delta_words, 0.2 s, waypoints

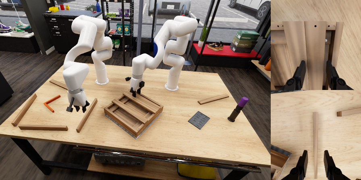R -334 675 641, 0 100 -1, -98 0 19, 36. L 26 691 829, -1 100 1, 65 0 76, 46. Camera 807, 2 63 78, 100 -3 0

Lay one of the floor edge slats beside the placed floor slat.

R right 4 down 20 away 21 L right 0 tipaway 0
